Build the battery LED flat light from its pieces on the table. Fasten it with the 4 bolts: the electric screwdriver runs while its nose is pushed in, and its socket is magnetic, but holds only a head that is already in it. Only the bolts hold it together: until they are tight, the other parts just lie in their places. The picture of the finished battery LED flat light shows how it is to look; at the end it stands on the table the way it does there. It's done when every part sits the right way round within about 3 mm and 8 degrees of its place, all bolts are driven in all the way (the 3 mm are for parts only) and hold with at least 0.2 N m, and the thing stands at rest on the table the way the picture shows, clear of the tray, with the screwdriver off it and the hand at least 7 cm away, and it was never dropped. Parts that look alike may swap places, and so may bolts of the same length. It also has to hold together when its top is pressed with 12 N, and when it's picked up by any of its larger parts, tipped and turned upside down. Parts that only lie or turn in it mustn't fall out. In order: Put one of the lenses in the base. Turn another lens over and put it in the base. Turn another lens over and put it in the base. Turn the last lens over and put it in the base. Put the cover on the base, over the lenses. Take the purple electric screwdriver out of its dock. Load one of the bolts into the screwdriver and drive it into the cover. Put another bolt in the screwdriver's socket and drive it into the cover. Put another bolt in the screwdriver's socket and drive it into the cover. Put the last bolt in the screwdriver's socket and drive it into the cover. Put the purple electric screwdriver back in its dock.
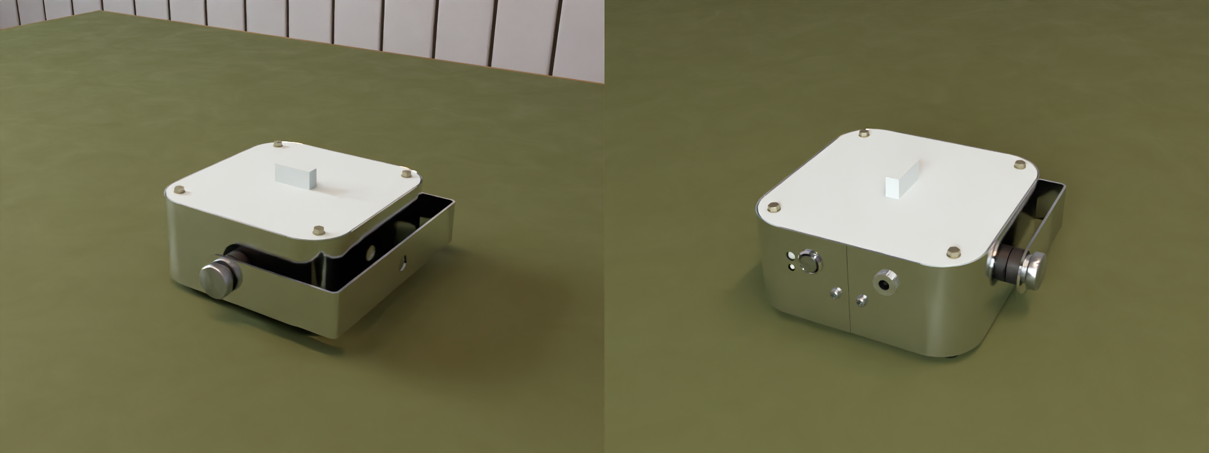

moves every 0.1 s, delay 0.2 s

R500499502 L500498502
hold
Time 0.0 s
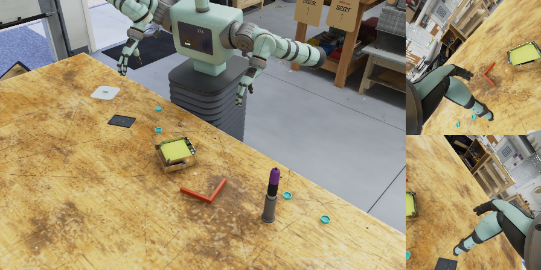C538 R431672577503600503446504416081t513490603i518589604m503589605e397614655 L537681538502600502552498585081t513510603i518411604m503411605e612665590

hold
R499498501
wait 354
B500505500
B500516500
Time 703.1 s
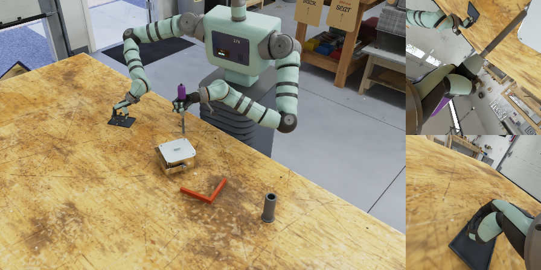C538 R403754600497594465400499506000t514534591i516543592m505536559e415681679 L471699545441507419581497441000t530445586i516470560m505471559e583714547

hold
Lm500491489
hold
hold
hold
hold
hold
Li501491483
hold
hold
hold
hold
hold
Lt498492494
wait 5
Lm499491489
Lt499493496
hold
hold
hold
Li502491483m501491489
hold
hold
hold
hold
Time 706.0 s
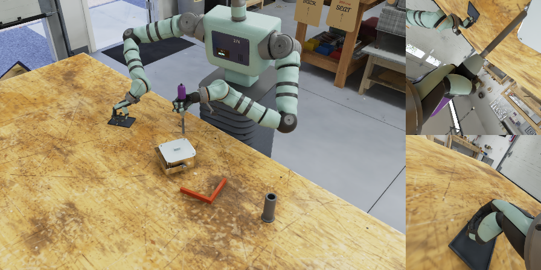C538 R403754600497594465400499506000t514534591i516543592m505536559e415681679 L471699545441507419581497441000t531445585i517470560m505471559e583714547

hold
hold
hold
hold
hold
hold
hold
Lt497493495m500490490
hold
hold
Lt498493496
hold
hold
hold
hold
hold
Lm500491489
hold
hold
hold
hold
hold
hold
hold
hold
hold
hold
hold
hold
hold
hold
hold
hold
Lt498492495
Li501491483
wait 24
Li502491484
hold
hold
hold
hold
hold
hold
hold
hold
R500496502501502500500t500501499i500500499m500500501
R499494503502504500500t500500499i499502499m500500502
R497492505503507499500t500495500i499507500m500500503
R495491507504509499500t500498500i499503500
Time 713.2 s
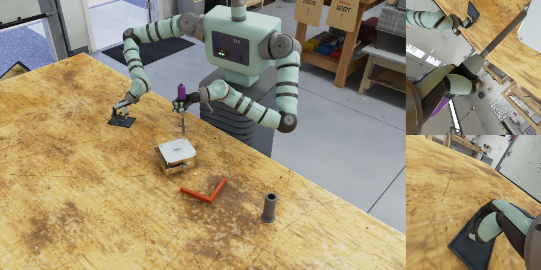C538 R403753600496594466400499508000t514534591i516544592m505536559e415681679 L471699545441507419581497441000t530445586i517470560m505471559e583714547

R496491506504507500500t500494500i499506500
R498493504503505500500
R500495502 Lt498493495
R501497501
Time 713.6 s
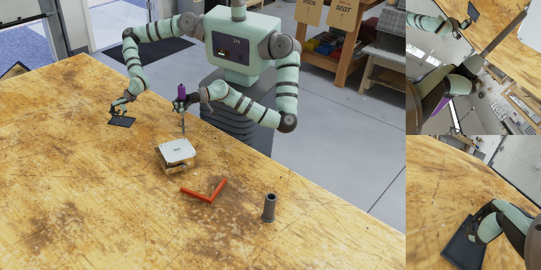C538 R401750603494596471402499518001t514529591i515549591m505536562e415680678 L471699545441507419581497441000t530445586i517470560m505471559e583714547

hold
hold
hold
Li501491483
hold
hold
hold
hold
hold
hold
hold
hold
Li502491483
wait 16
Lt498493496
hold
hold
hold
hold
hold
hold
hold
Lm499491489
R501500500
R501502499500501500500
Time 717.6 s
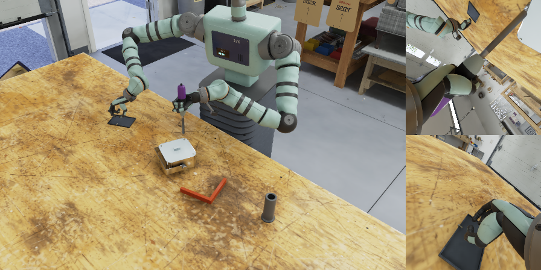C538 R401750603494596472402499520005t514527590i515552591m505536562e414679678 L471699545441507419581497441000t530445586i517470560m505471559e583714547

R501506496500502500500
R501509494500502500500
R500510494500502500500 Lm500491489
R500509496e504515494
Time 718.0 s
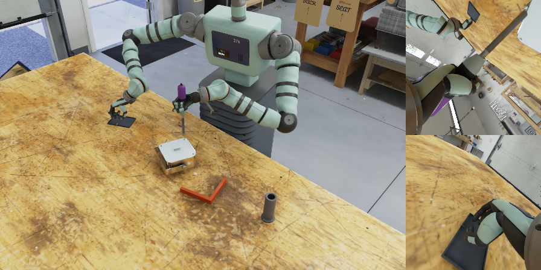C538 R400753602494596472402500522005t514527590i515552591m505536562e415681676 L471699545441507419581497441000t530445586i517470560m504471559e583714547

R500507498500501501500 Lm501490489
R500505500e504511500 Lt498492495
R500502501
Re503508502
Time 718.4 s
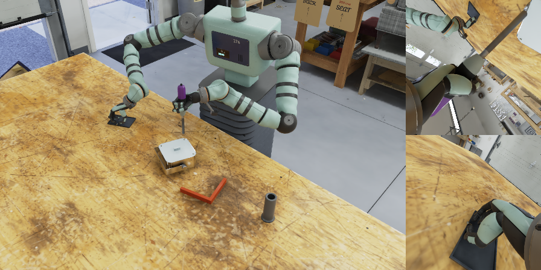C538 R400757600493596473403499524005t514527590i515552591m505536562e416686674 L471699545441507419581497441000t530445586i517470560m504471559e582714547

hold
hold
hold
hold
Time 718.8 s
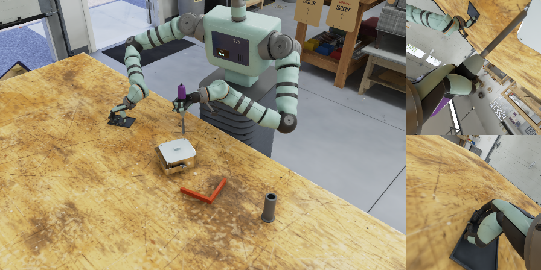C538 R400758600493596473403499524005t514527590i515552591m505536562e417689675 L471699545441507419581497441000t530445586i517470560m505471559e582714547

Li501491483
hold
hold
hold
Lm500490490
hold
hold
hold
hold
hold
hold
hold
Lm500491489
hold
hold
hold
hold
hold
hold
hold
hold
Li502491483
hold
Lt498493495
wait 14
Rt500501500e502505501
R501498500t500506500i500496500
hold
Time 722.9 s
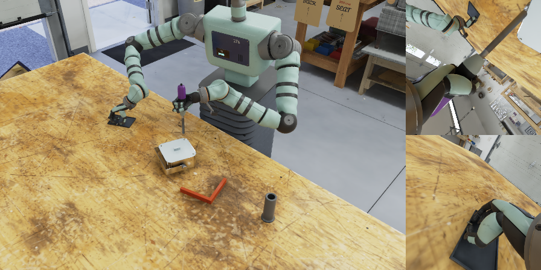C538 R400758600492596473403499524005t514527590i515552591m505536562e417689675 L471699545441507419581497441000t530445585i517470560m505471559e582714547

Ri500495500
Rt500503500i500495500
Rt500503500i500495500
Ri500496500
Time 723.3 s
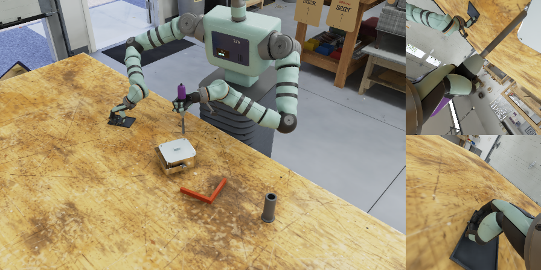C538 R400758600492596473403499524000t514532590i515547592m505536562e418690676 L471699545441507419581497441000t530445585i517470560m505471559e582714547

Rt500504500i500497500
Rt500500499i500499499
Rm500500498
Rt501500498
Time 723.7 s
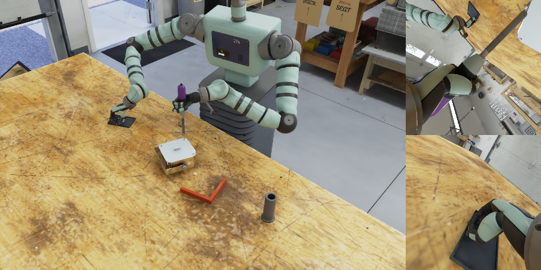C538 R400758600492596473403499524000t514534591i516545593m505536562e418690676 L471699545441507419581497441000t530445585i517470560m505471559e582714547

Rt501502499i501498499m500500498
Ri500498499
R502497500m500500499
R501495500e502504501
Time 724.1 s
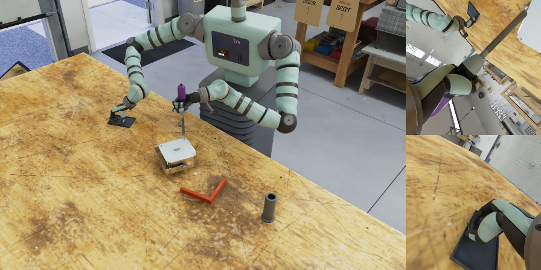C538 R400758600493596473403499524000t515533590i516544592m506537560e418690676 L471699545441507419581497441000t530445585i517470560m505471559e582714547

R501493500
R501493501e502505503
R501492500
R501490500e502504502
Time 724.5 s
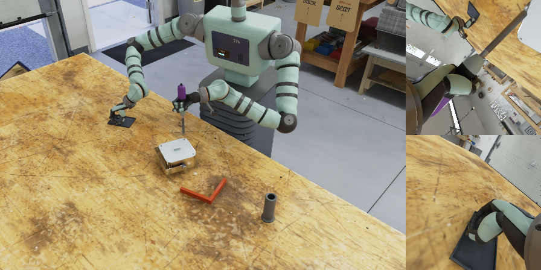C538 R400756600493596473403499524000t515533591i516544592m506537559e418691676 L471699545441507419581497441000t530445585i517470560m505471559e582714547

R501491500
hold
hold
hold
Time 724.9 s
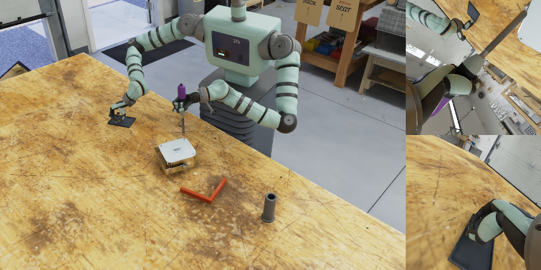C538 R400753600493596473403499524000t515533591i516544592m506537559e419692677 L471699545441507419581497441000t530445585i517470560m505471559e582714547

hold
hold
hold
hold
Rt500501499
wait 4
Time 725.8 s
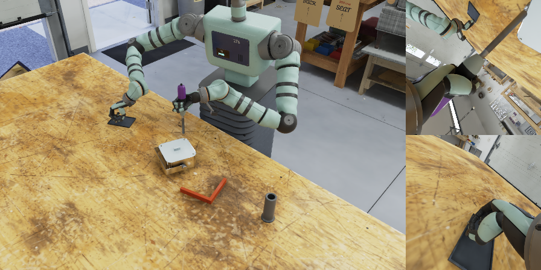C538 R400753600492596473403499524000t515533590i516544592m506537559e419692677 L471699545441507419581497441000t530445585i517470560m505471559e582714547

hold
Li501491484
hold
hold
hold
Lt498493496
hold
hold
hold
hold
hold
hold
hold
hold
hold
hold
hold
Li502491483
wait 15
R501497501 L501497500
R501490500499500500500 L502493500
R502482497498499500500 L502487500
R503477490495498499500 L500480498
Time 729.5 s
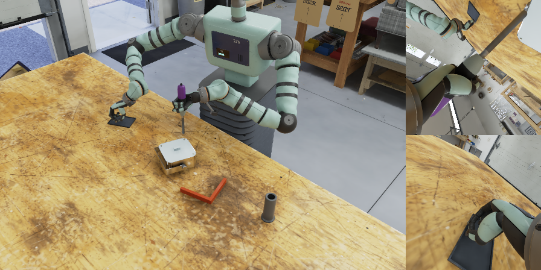C538 R400753600493596472403499524000t515533590i516544592m506537559e419692678 L471699545441507419581497441000t530445586i517470560m505471559e582714546

R504476483491496498500 L496476494
R503477478489495498500 L487476487
R503479476488494498500 L478479480501501500500
R501482478487494498500 L472481477501502500500
